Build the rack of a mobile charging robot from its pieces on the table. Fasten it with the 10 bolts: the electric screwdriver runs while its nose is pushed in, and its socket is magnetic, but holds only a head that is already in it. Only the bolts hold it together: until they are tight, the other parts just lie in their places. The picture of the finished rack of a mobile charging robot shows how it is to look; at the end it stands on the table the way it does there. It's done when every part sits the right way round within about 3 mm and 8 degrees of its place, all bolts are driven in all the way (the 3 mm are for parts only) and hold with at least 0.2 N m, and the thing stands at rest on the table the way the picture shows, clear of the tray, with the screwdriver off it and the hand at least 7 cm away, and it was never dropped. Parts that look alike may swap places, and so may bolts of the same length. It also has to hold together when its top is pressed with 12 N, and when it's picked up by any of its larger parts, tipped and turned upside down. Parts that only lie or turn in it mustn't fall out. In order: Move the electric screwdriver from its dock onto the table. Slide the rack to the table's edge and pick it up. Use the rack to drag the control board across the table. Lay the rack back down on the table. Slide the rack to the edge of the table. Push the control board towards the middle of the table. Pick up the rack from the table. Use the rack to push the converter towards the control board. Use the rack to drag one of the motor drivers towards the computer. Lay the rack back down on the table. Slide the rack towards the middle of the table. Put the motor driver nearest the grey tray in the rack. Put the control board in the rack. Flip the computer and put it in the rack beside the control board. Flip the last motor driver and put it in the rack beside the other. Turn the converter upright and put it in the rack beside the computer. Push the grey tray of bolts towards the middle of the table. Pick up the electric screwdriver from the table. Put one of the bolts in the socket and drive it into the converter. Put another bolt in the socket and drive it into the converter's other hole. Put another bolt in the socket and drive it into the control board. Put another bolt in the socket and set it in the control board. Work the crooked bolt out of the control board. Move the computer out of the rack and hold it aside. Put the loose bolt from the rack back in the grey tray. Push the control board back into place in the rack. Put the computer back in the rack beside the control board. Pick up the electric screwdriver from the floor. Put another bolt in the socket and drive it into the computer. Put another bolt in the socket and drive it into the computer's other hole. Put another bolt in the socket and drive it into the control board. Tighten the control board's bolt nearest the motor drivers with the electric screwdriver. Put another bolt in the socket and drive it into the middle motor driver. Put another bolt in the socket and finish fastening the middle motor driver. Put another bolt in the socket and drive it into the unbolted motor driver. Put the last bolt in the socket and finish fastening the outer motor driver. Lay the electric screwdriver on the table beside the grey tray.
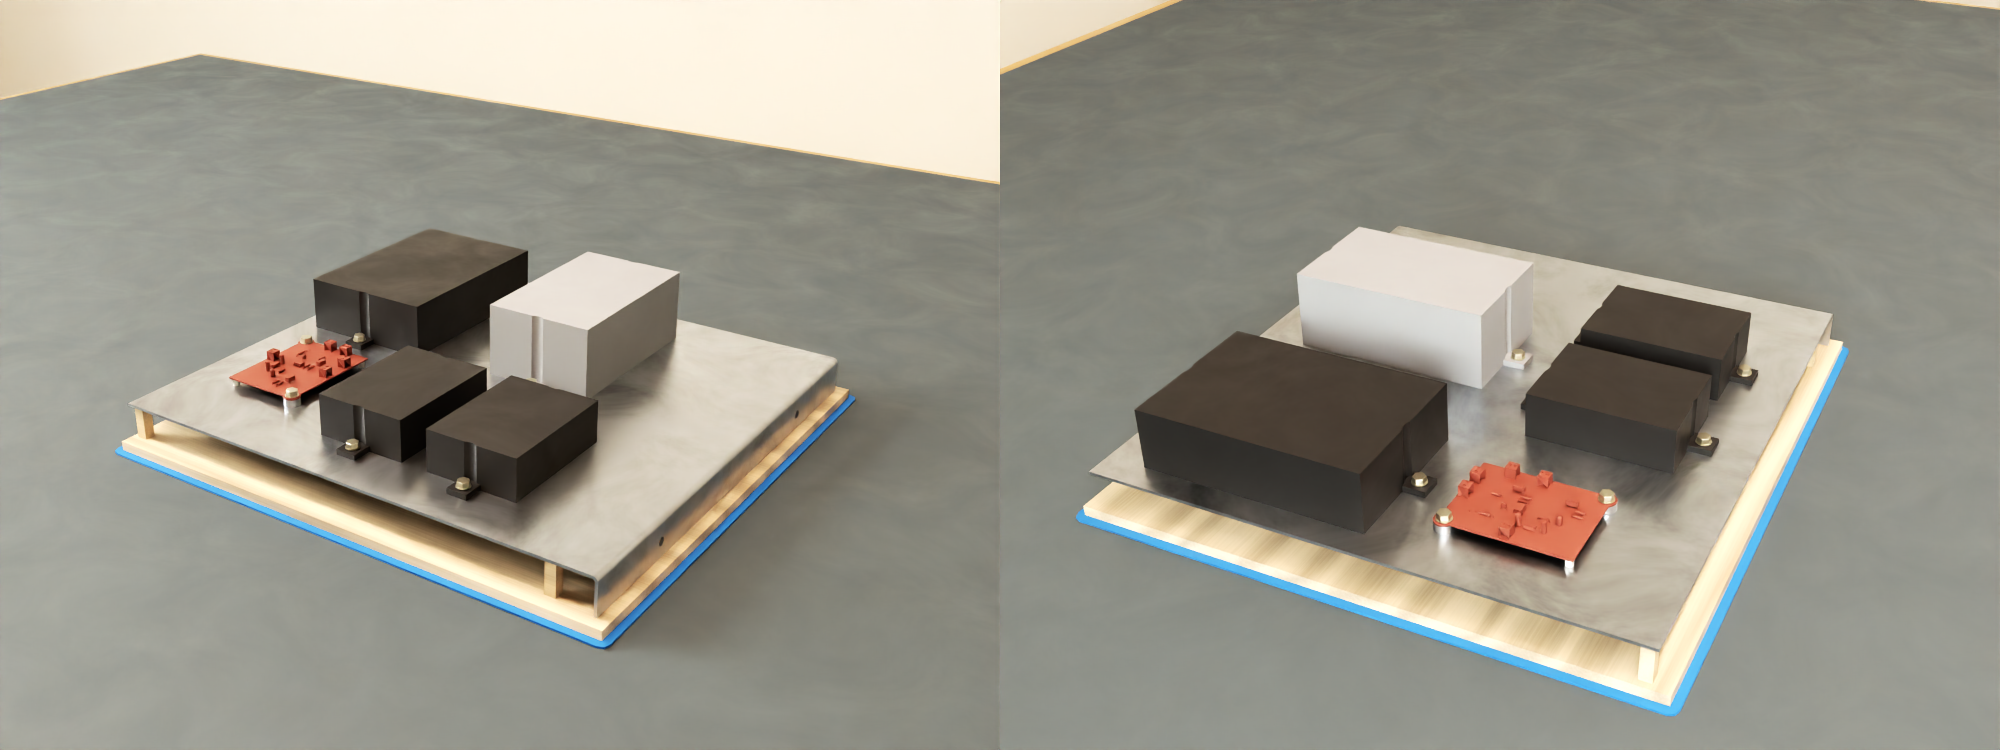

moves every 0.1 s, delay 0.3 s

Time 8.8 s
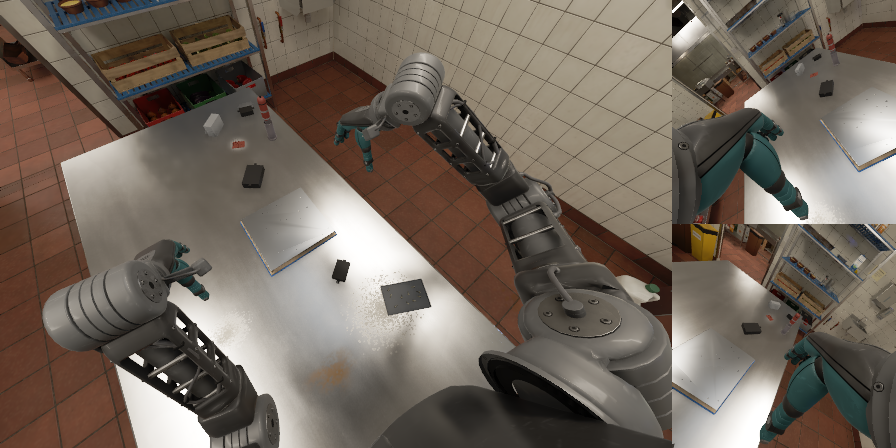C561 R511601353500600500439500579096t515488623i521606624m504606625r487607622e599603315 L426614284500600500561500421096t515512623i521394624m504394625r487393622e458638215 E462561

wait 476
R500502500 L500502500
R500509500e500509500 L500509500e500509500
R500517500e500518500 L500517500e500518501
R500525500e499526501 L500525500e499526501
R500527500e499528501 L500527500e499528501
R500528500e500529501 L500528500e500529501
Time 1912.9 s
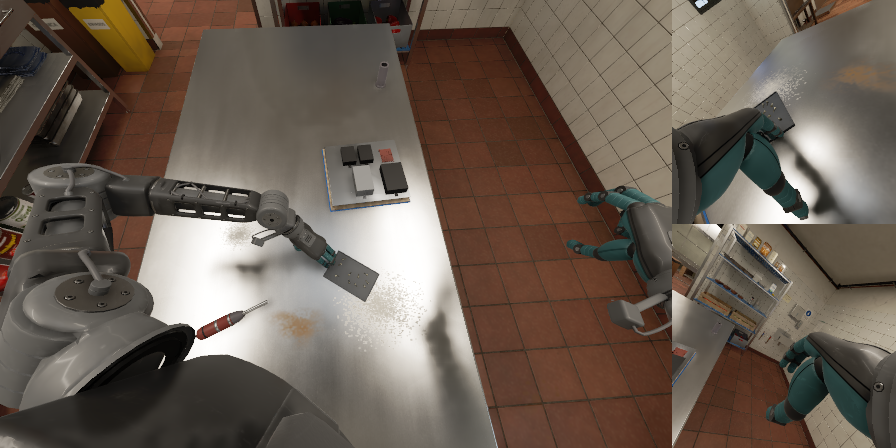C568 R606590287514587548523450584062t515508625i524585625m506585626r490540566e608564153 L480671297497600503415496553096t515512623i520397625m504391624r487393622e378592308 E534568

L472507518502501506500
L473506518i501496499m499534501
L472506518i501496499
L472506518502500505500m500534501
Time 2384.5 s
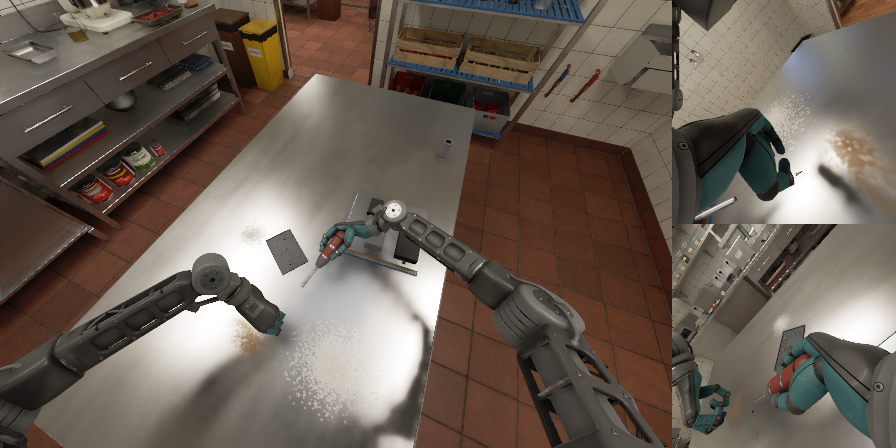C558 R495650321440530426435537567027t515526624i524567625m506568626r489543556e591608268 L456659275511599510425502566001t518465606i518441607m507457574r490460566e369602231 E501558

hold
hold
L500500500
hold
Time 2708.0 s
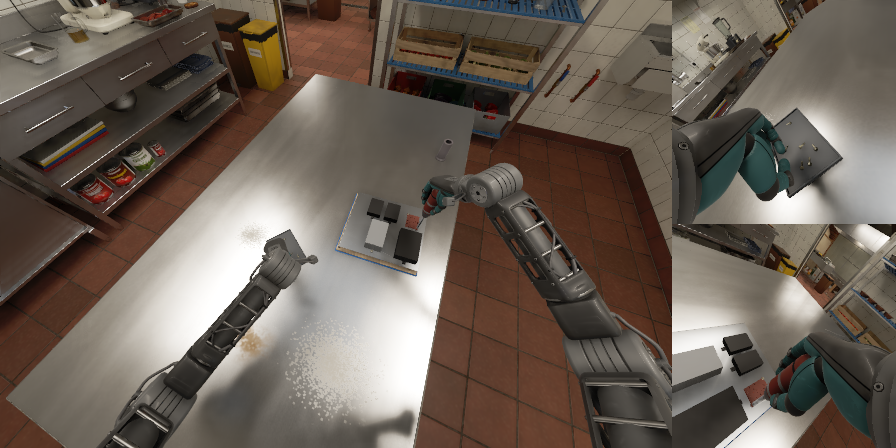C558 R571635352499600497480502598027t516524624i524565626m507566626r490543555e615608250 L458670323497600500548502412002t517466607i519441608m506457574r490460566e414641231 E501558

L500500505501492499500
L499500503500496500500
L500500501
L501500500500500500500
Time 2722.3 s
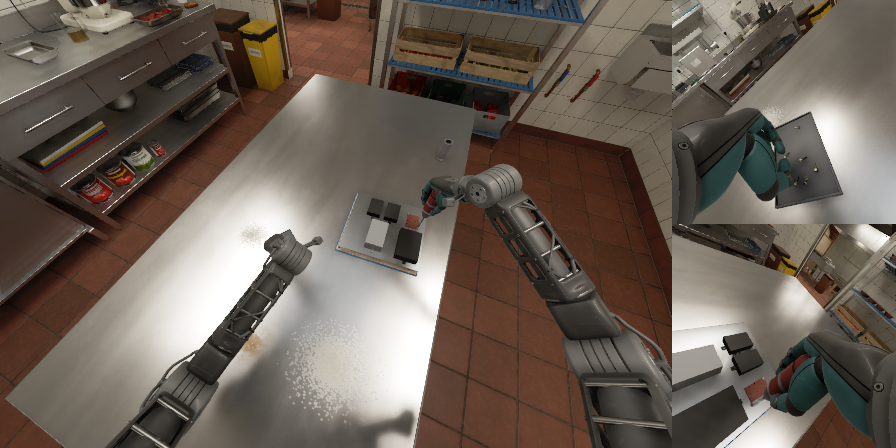C558 R572636352499600497480502598027t516524624i524565626m507566626r490543555e615608250 L458670327499600501570502428002t517466607i519441608m506457574r490460566e423641236 E501558

R500499501
hold
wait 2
R500499500
R500500500
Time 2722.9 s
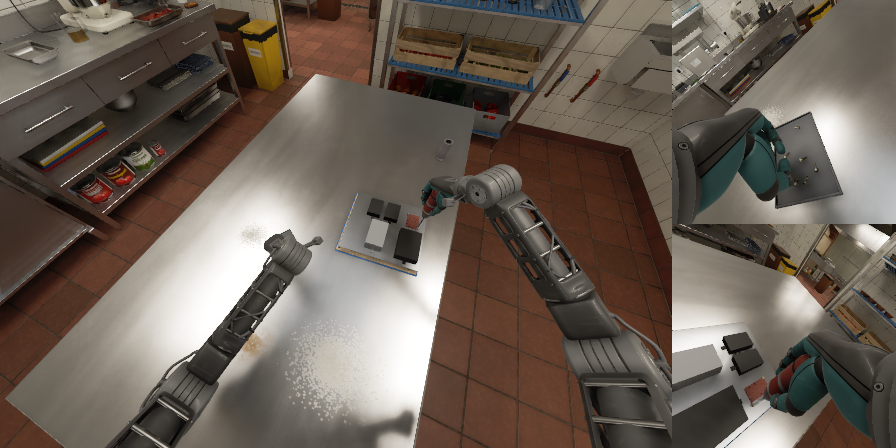C558 R572636352499600497480502598027t516524624i524565626m507566626r490543555e615608250 L458670327499600501570502428002t517466607i519441608m506457574r490460566e423641236 E501558

hold
hold
hold
hold
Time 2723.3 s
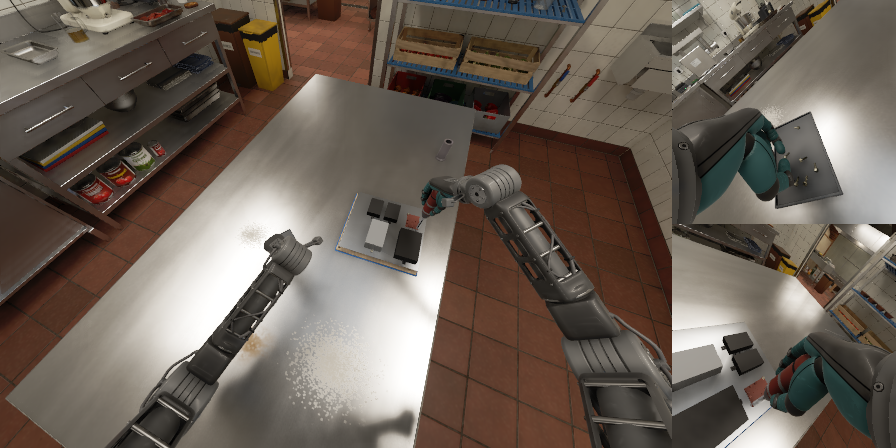C558 R572637352499600497480502598027t516524624i524565626m507566626r490543555e615608250 L458670327499600501570502428002t517466607i519441608m506457574r490460566e423641236 E501558

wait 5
R499500500
hold
R500501500
hold
hold
R500500500
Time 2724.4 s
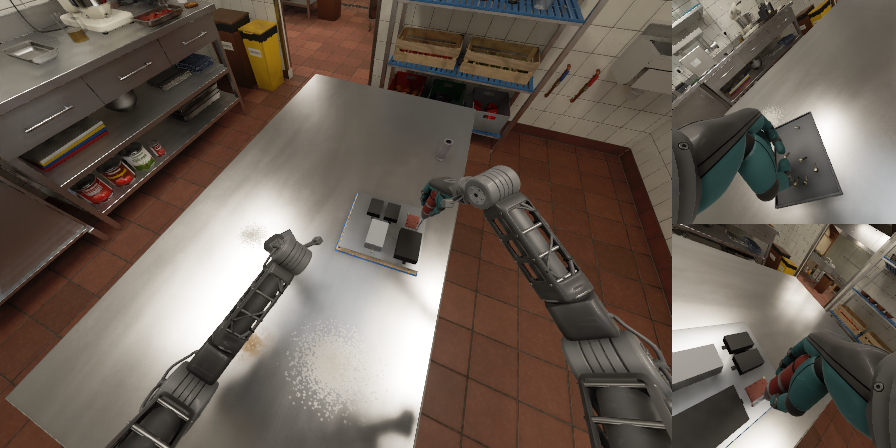C558 R571637352499600497480502598027t516524624i524565626m507566626r490543555e615608250 L458670327499600501570502428002t517466607i519441608m506457574r490460566e423641236 E501558

hold
hold
hold
hold
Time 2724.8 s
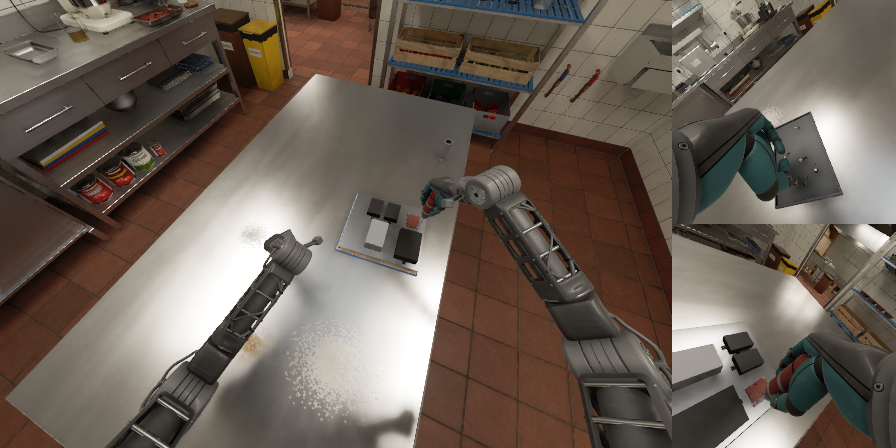C558 R572637352499600498480502598027t516524624i524565625m507566626r490543555e615608250 L458670327499600501570502428002t517466607i519441608m506457574r490460566e423641236 E501558

hold
R500499500
R500498500
R500497500
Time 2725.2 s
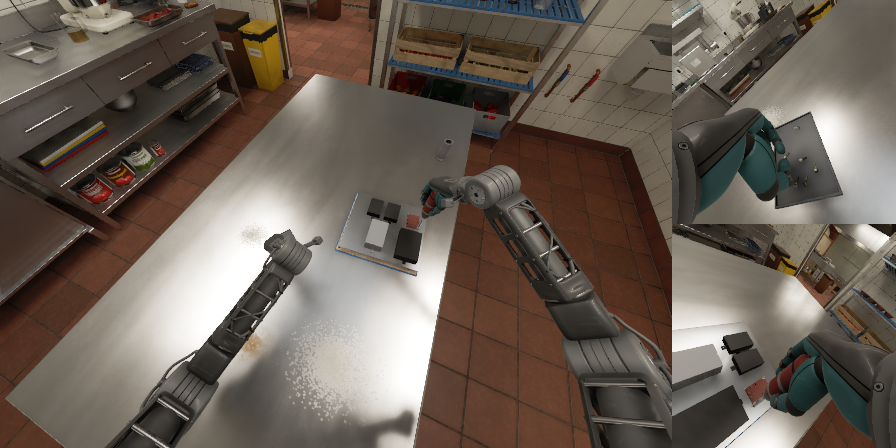C558 R571637352499600498480502598027t516524624i524565625m507566626r490543555e615608250 L458670327499600501570502428002t517466607i519441608m506457574r490460566e423641236 E501558

R500496500
R500494501
R500492501
hold
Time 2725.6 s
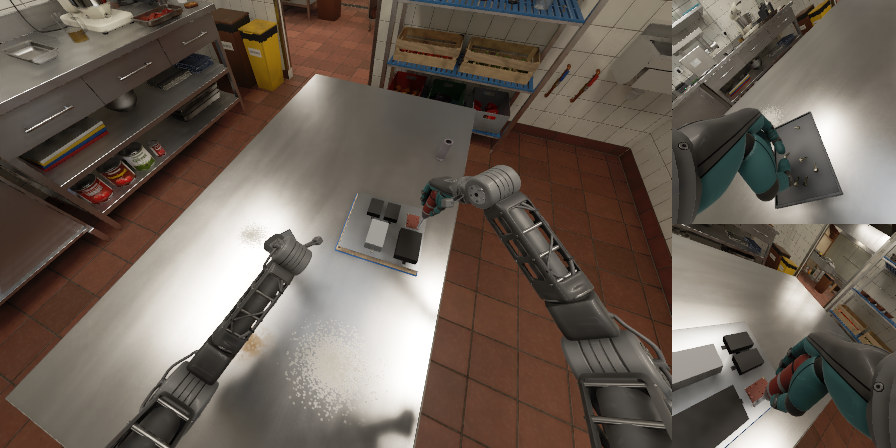C558 R572637352500600497480503598027t516524624i524565626m507566626r490543555e615608250 L458670327499600501570502428002t517466607i519441608m506457574r490460566e423641236 E501558

hold
hold
hold
hold
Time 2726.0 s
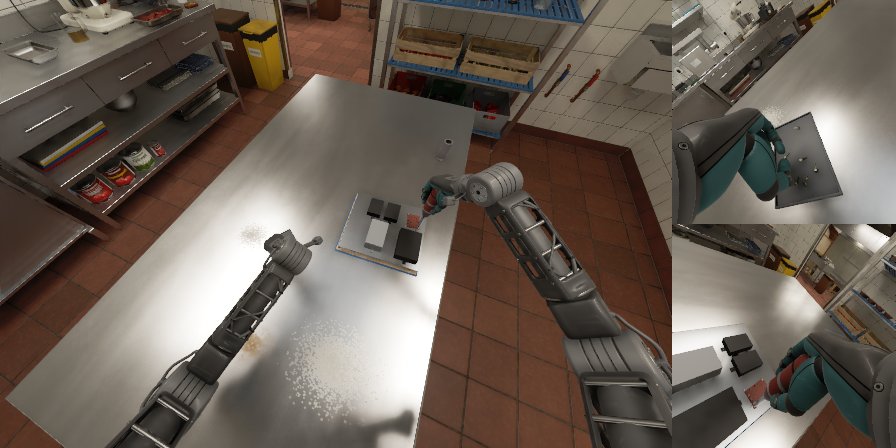C558 R571635352499600498480502598027t516524624i524565626m507566626r490543555e615608251 L458669327499600501570502428002t517466607i519441608m506457574r490460566e423641236 E501558

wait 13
Rm498484494
hold
hold
Rm500485494
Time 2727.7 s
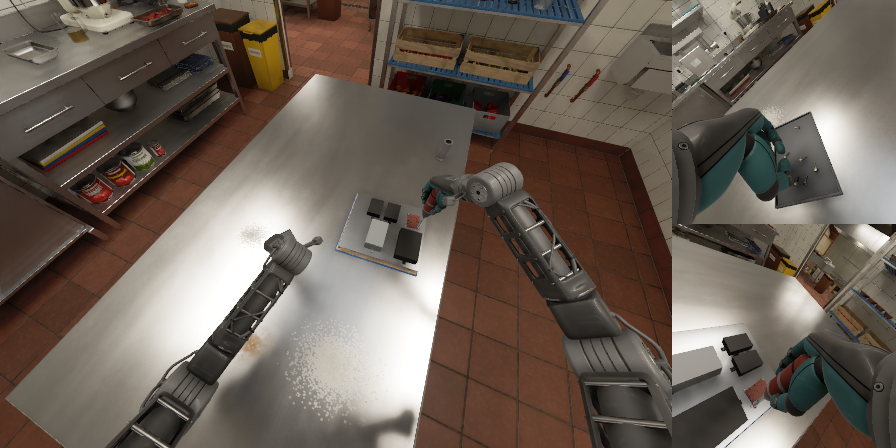C558 R571635352499600497480502598027t516524624i524565626m507566626r490543555e615608251 L458670327499600501570502428002t517466607i519441608m506457574r490460566e423641236 E501558

hold
hold
hold
hold
hold
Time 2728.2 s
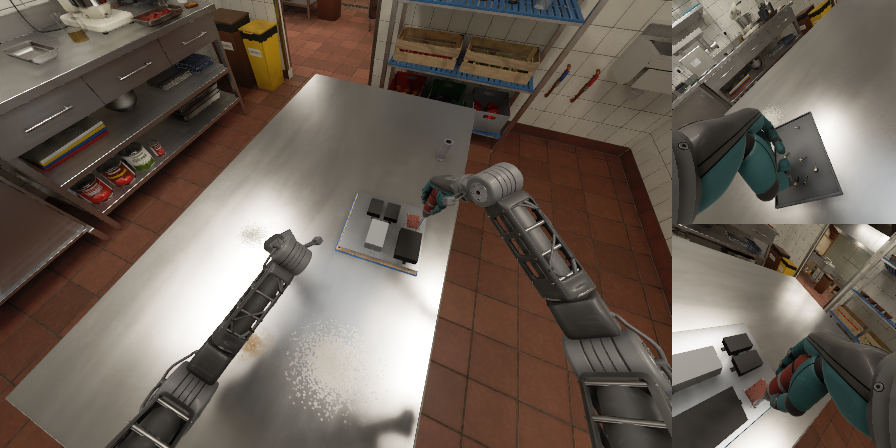C558 R571635352499600497480502598026t516524624i524565626m505566626r490543555e615608251 L458670327499600501570502428002t517466607i519441608m506457574r490460566e423641236 E501558

hold
hold
hold
hold
Rt502531489
hold
hold
hold
hold
Rt501531489
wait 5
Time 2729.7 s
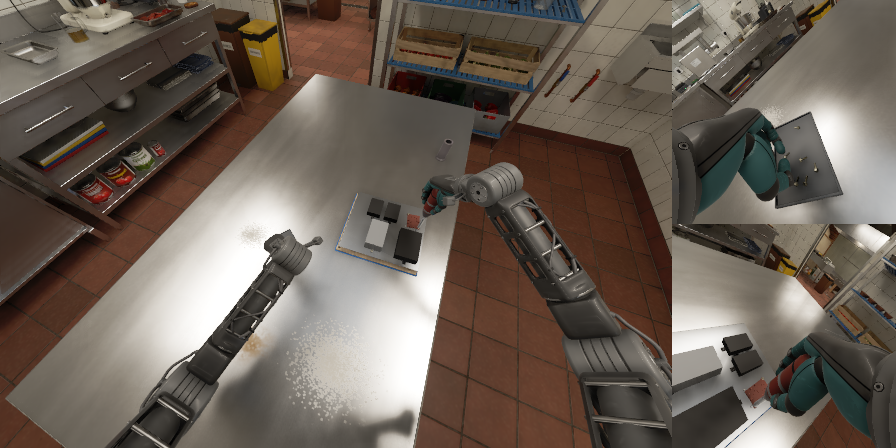C558 R571635352499600497480502598026t516524624i524565625m505566626r490543555e615608251 L458670327499600501570502428002t517466607i519441608m506457574r490460566e423641236 E501558

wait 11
Rt501531489
hold
hold
hold
hold
hold
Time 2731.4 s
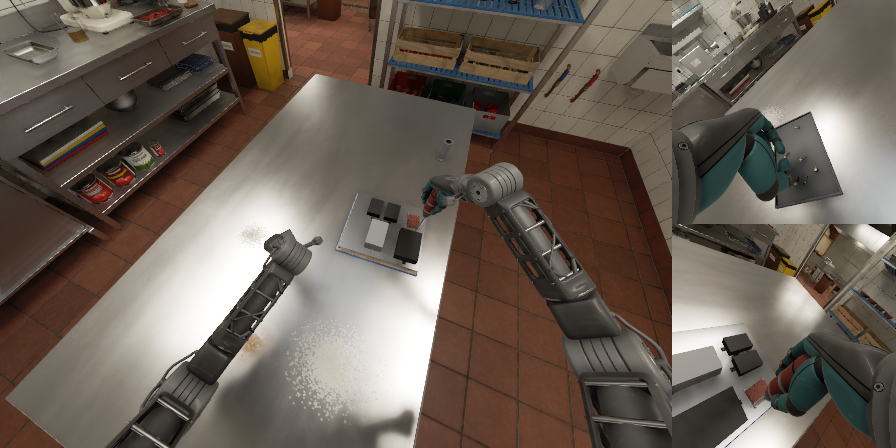C558 R571635352499600497480502598026t515524624i524565625m505566626r490543555e615608251 L458670327499600501570502428002t517466607i519441608m506457574r490460566e423641236 E501558

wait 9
Rt502531489
Rm501485493
hold
hold
hold
hold
Rt503531489
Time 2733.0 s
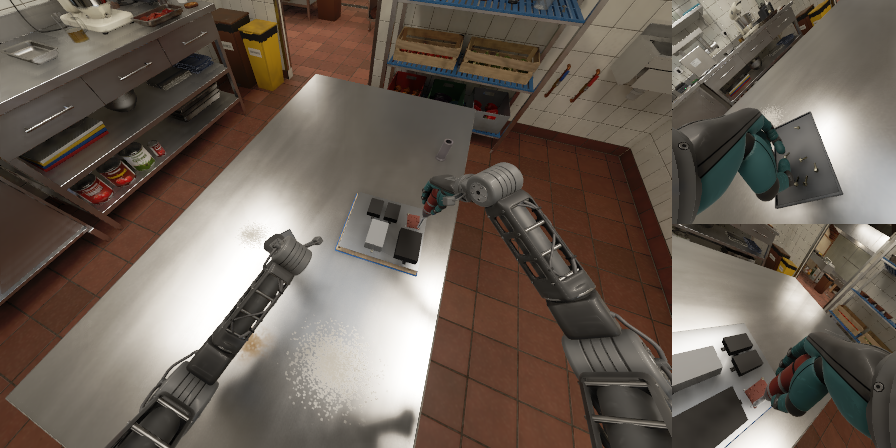C558 R571635352499600497480502598027t515524624i524565625m507566626r490543555e615608251 L458670327499600501570502428002t517466607i519441608m506457574r490460566e423641236 E501558

hold
hold
hold
hold
Rt504531489
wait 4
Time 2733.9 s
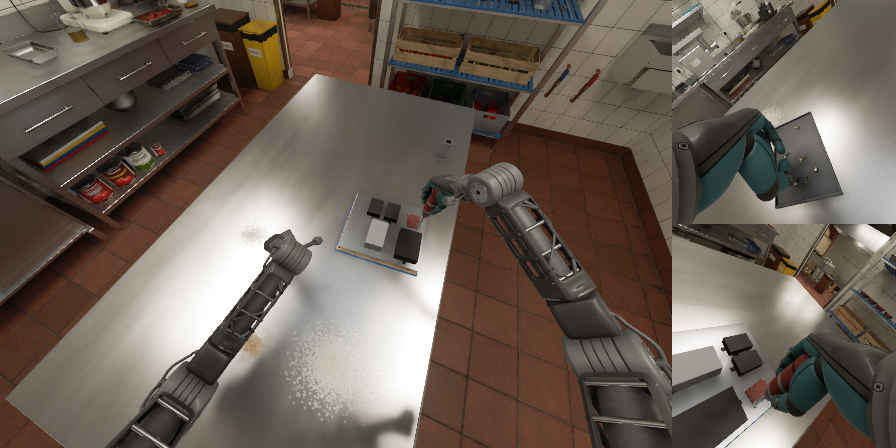C558 R571635352499600497480502598027t515524624i524565625m507566626r490543555e615608251 L458670327499600501570502428002t517466607i519441608m506457574r490460566e423641236 E501558

hold
hold
hold
hold
Rt504531489
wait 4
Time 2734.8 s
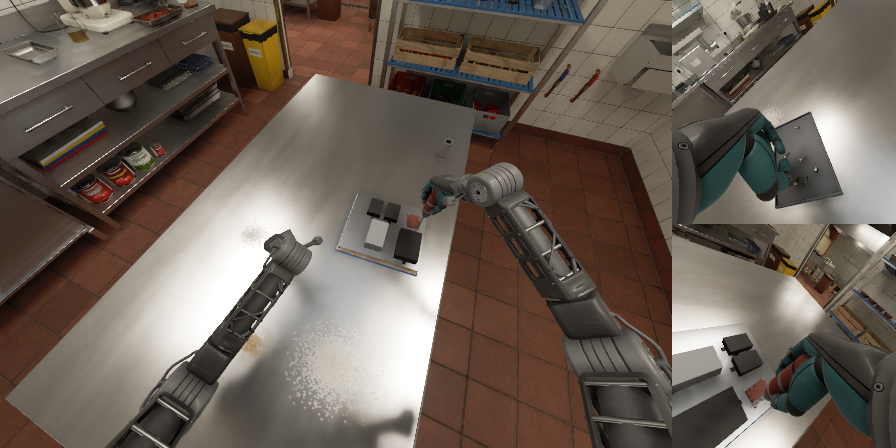C558 R571635352499600497480502598027t516524624i524565626m507566626r490543555e615608251 L458670327499600501570502428002t517466607i519441608m506457574r490460566e423641236 E501558

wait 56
Rt504531489
hold
Rm498484494
hold
hold
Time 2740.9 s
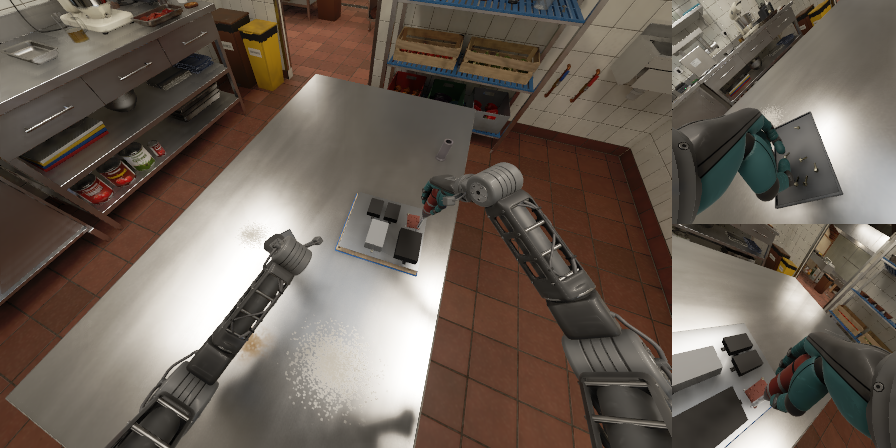C558 R571635352499600497480502598027t516524624i524565626m507566626r490543555e615608251 L458670327499600501570502428002t517466607i519441608m506457574r490460566e423641236 E501558

Rt502532489m500486494
hold
Rt501532489
hold
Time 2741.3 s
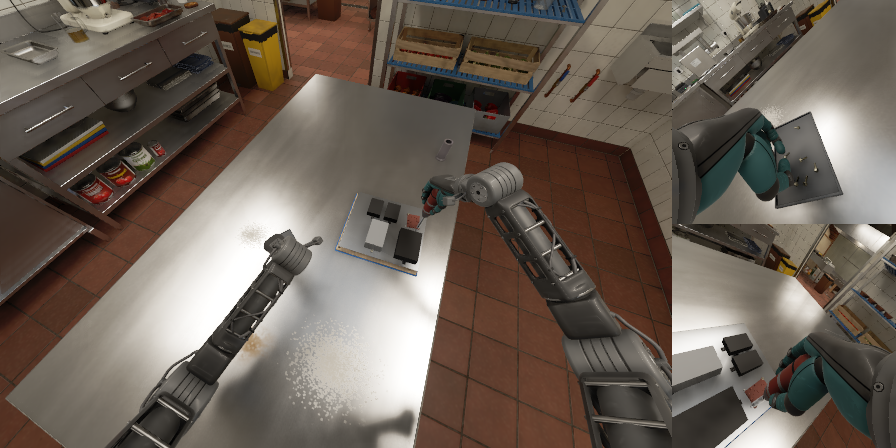C558 R571635352499600497480502598026t518524624i524565626m506565626r490543555e615608251 L458670327499600501570502428002t517466607i519441608m506457574r490460566e423641236 E501558

hold
hold
hold
Rt501531489
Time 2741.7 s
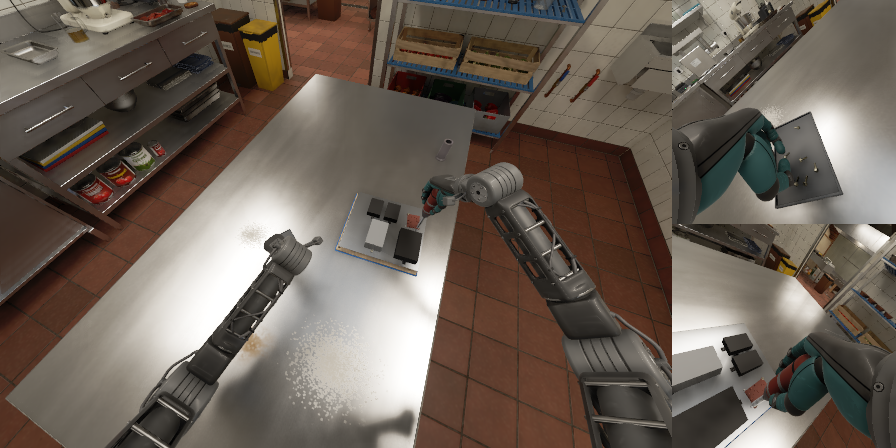C558 R571635352499600497480502598027t517524624i524565626m507565626r490543555e615608251 L458670327499600501570502428002t517466607i519441608m506457574r490460566e423641236 E501558

hold
hold
hold
hold
hold
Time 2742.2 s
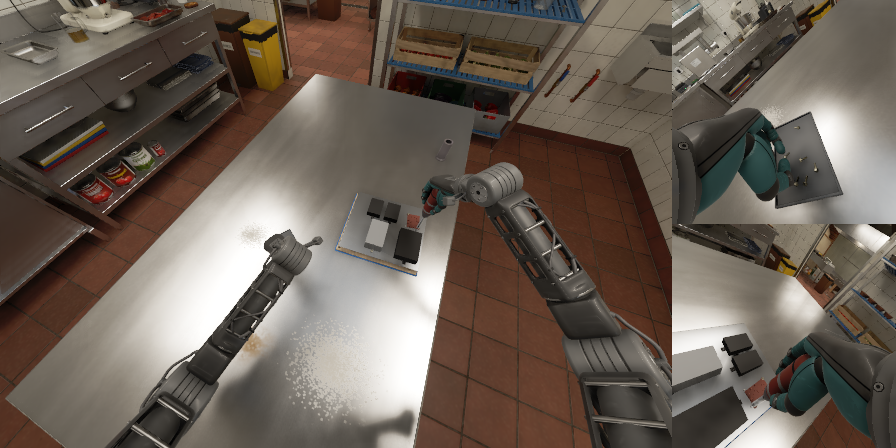C558 R571635352499600497480502598027t517524624i524565626m507566626r490543555e615608251 L458670327499600501570502428002t517466607i519441608m506457574r490460566e423641236 E501558

hold
hold
Rt501531489
hold
Rm499485493
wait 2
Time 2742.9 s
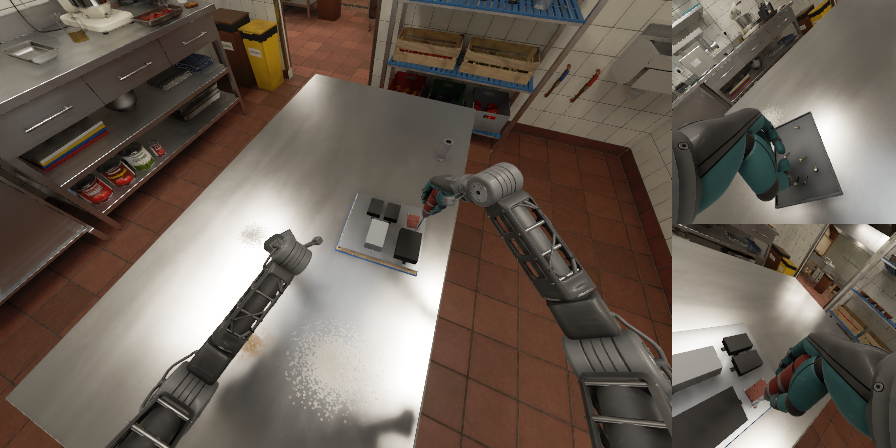C558 R571635352499600497480502598027t516524624i524565626m507566626r490543555e615608251 L458670327499600501570502428002t517466607i519441608m506457574r490460566e423641236 E501558

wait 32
Rt501531489
hold
hold
Rt502531489
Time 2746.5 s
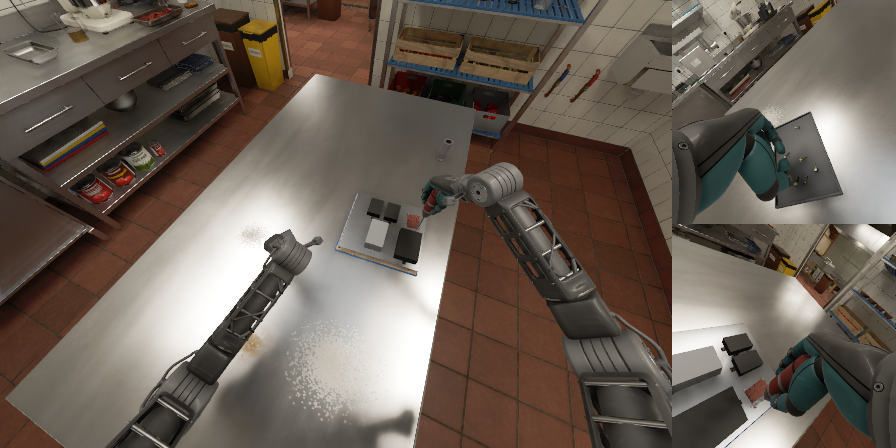C558 R571635352499600497480502598027t516524624i524565625m506566626r490543555e615608251 L458670327499600501570502428002t517466607i519441608m506457574r490460566e423641236 E501558

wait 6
Rt503531489
hold
hold
hold
hold
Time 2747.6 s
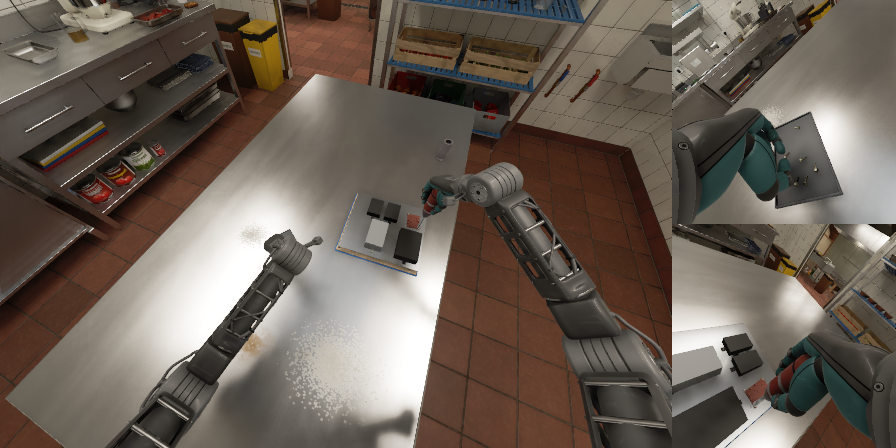C558 R571635352499600497480502598027t515524624i524565625m506566626r490543555e615608251 L458670327499600501570502428002t517466607i519441608m506457574r490460566e423641236 E501558

hold
hold
hold
hold
hold
hold
hold
hold
hold
hold
hold
hold
hold
hold
Rt503531489
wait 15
R501497500
R500493500
R500487501t503531489i497484495
R501482502
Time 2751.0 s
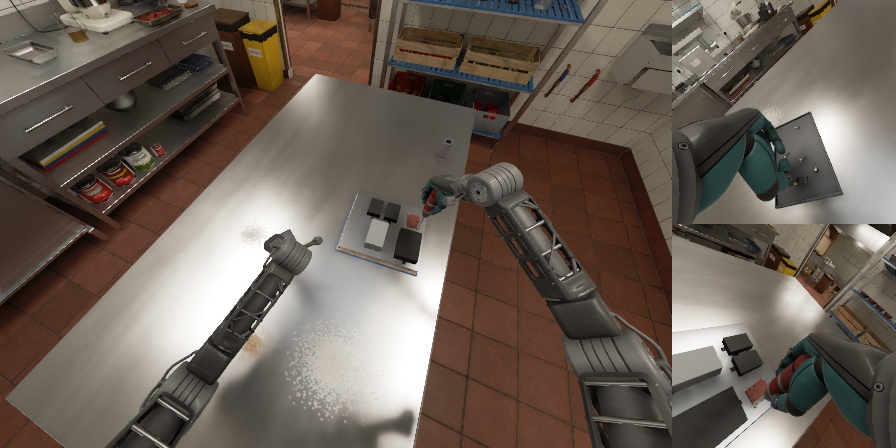C558 R571635352499600497480502598027t515524624i524565625m506566626r490543555e615608251 L458670327499600501570502428002t517466607i519441608m506457574r490460566e423641236 E501558

R501479503
R502479504
R502480505
R502486504
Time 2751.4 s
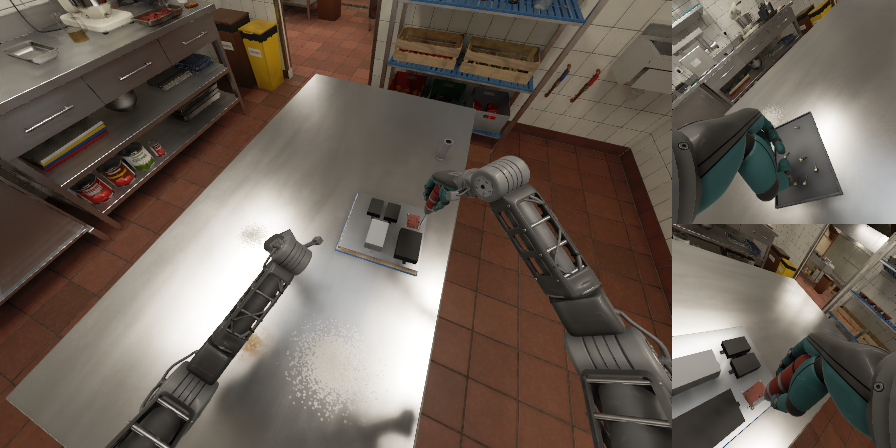C558 R572630353499600498480502598027t515524624i524565626m506566626r490543555e615607252 L458670327499600501570502428002t517466607i519441608m506457574r490460566e423641236 E501558

hold
Ri497484494
hold
hold
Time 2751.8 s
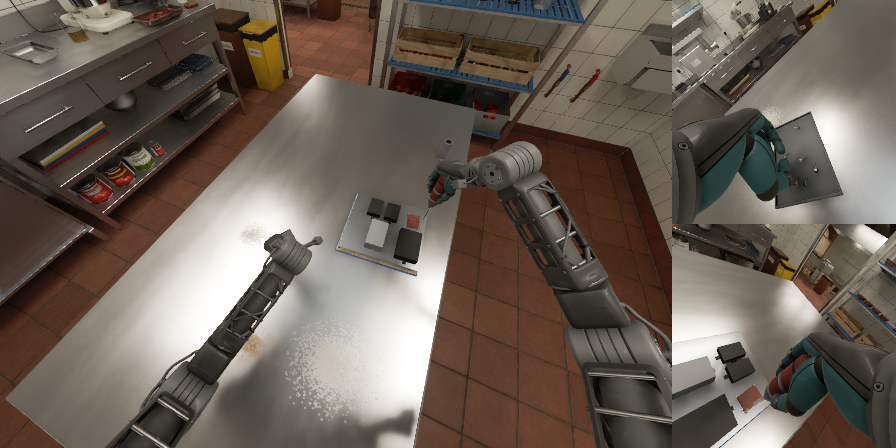C558 R572623354499600497480502598027t515524624i524565626m506566626r490543555e615604254 L458669327499600501570502428002t517466607i519441608m506457574r490460566e423641236 E501558

hold
hold
hold
hold
hold
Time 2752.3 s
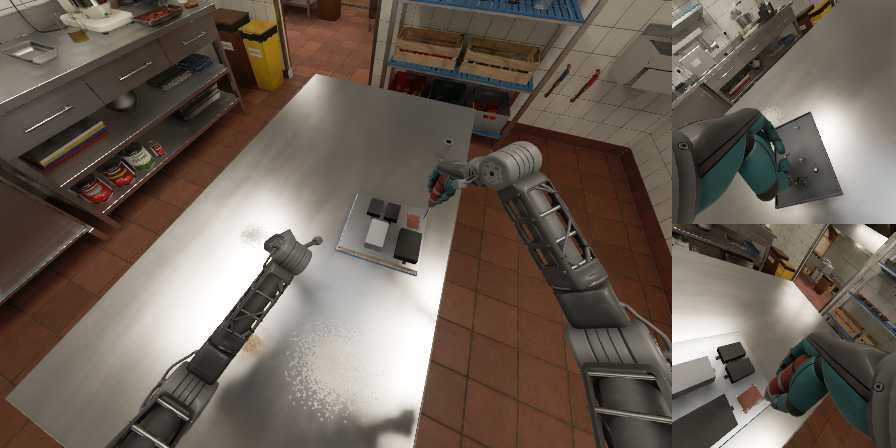C558 R572624354499600497480502598027t515524624i523565626m506566626r490543555e615604254 L458670327499600501570502428002t517466607i519441608m506457574r490460566e423641236 E501558

hold
hold
hold
hold
hold
hold
Ri498485495
hold
Rt502531489
hold
hold
hold
hold
Rm500485494
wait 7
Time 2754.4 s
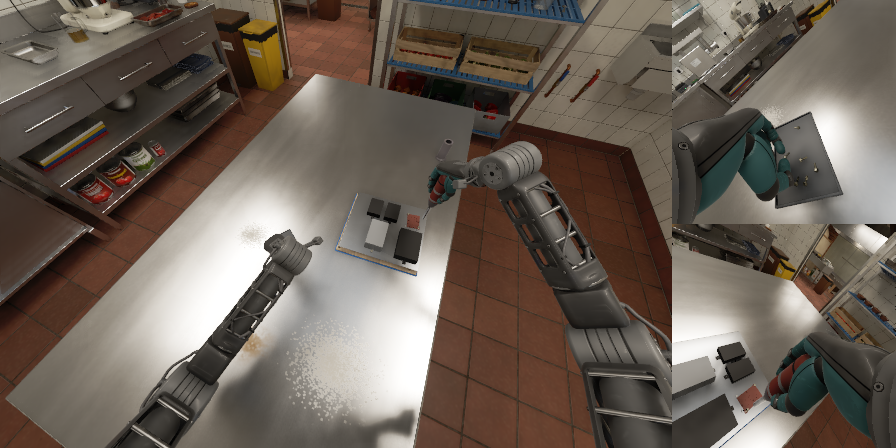C558 R572624354499600497480502598027t515524624i523565626m506566626r490543555e615604254 L458670327499600501570502428002t517466607i519441608m506457574r490460566e423641236 E501558

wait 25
Rt501531489
hold
hold
Rt502531489
hold
Rt503531489
hold
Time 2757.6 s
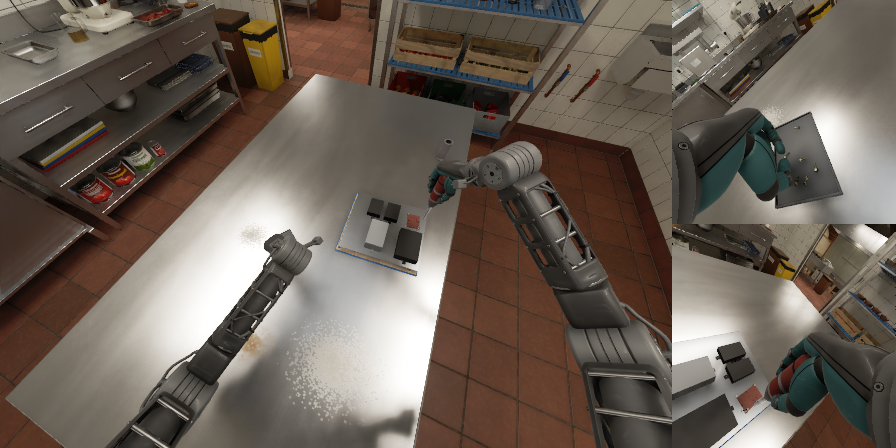C558 R572624354499600497480502598027t514524624i523565626m506566626r490543555e615604254 L458670327499600501570502428002t517466607i519441608m506457574r490460566e423641236 E501558

hold
hold
hold
hold
hold
Ri499485495m499484493
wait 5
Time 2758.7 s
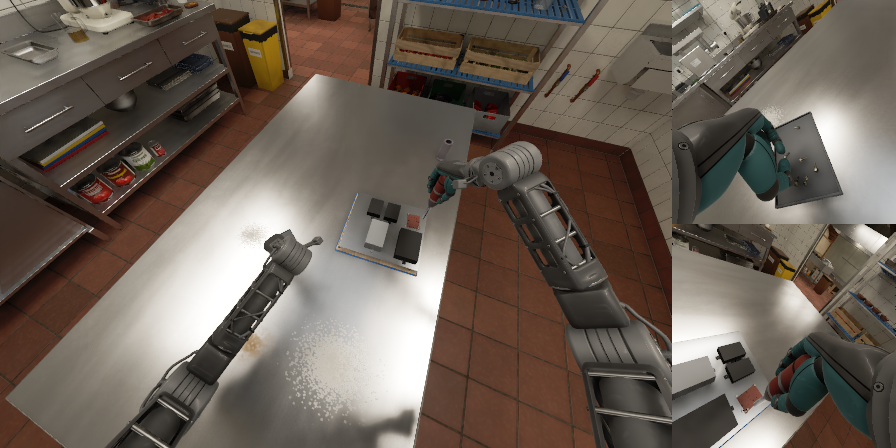C558 R572624354499600497480502598026t515524624i525564626m506566626r490543555e615604254 L458670327499600501570502428002t517466607i519441608m506457574r490460566e423641236 E501558

Rt503531489
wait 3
Ri497485495
Rt504531489
hold
hold
Rt503531489
hold
hold
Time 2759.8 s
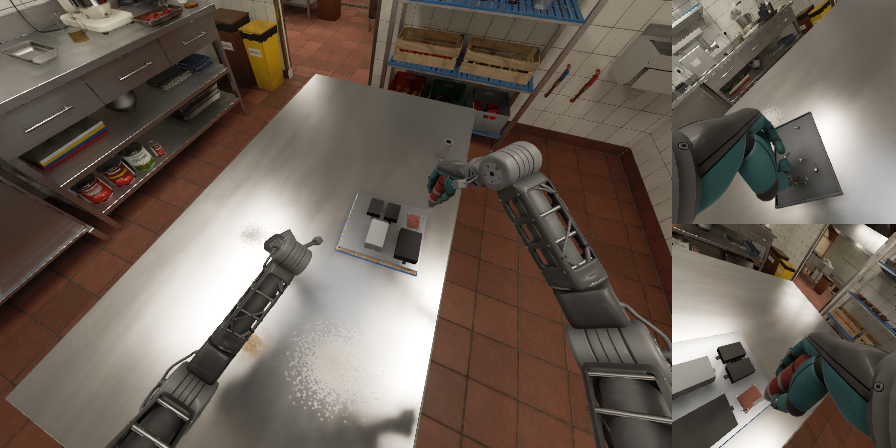C558 R572624354499600497480502598026t515524624i524565626m506566626r490543555e615604254 L458670327499600501570502428002t517466607i519441608m506457574r490460566e423641236 E501558

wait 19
Rt502531489
hold
hold
hold
hold
Ri497484494
hold
hold
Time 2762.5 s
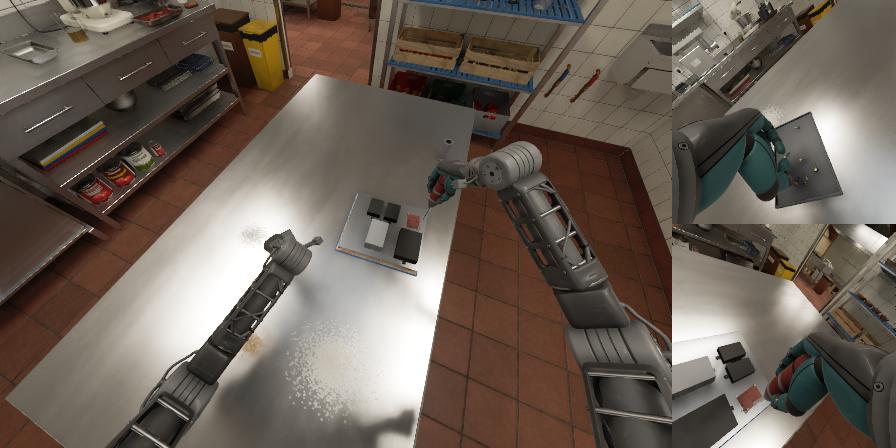C558 R572624354499600497480502598026t515524624i524564625m506566626r490543555e615604254 L458670327499600501570502428002t517466607i519441608m506457574r490460566e423641236 E501558

Rt503531489
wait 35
Ri497484494
hold
hold
hold
hold
hold
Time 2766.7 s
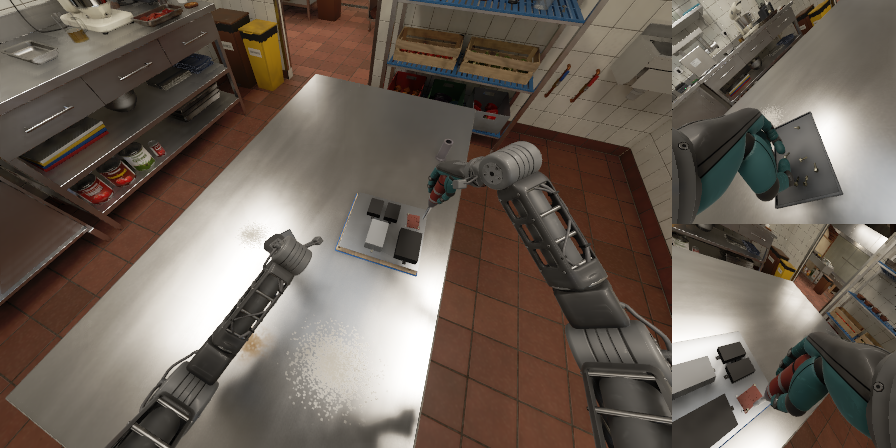C558 R572624354499600497480502598027t515524624i524565625m506566626r490543555e615604254 L458670327499600501570502428002t517466607i519441608m506457574r490460566e423641236 E501558

hold
hold
hold
hold
hold
hold
hold
hold
hold
hold
hold
Rt502531489
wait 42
Lt500501500
R499498493 L500492501t500503500i499497500
R497495483 L500481502
R496493469e518498481 L502474505500503500500
